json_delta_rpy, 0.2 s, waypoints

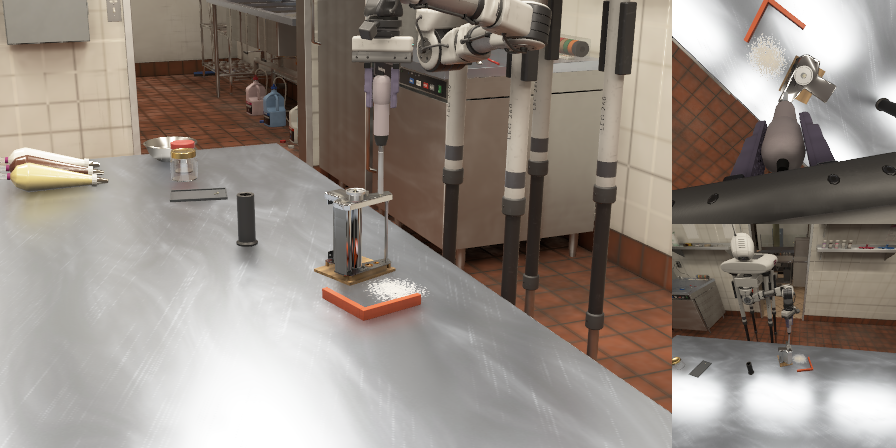R 586 418 349, 5 7 -100, 87 -50 0, 35. Base. Camera 1280 1997 648, -34 -89 -30, -93 36 -1

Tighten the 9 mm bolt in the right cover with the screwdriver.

{"arm": {"position": {"x": 0.1, "y": 0.3, "z": -0.5}, "rotation": {"roll": 0.5, "pitch": -0.1, "yaw": 0.2}, "grip": 0.23}, "base": {"forward": -0.3, "left": -0.2, "turn_left": 0.0}}
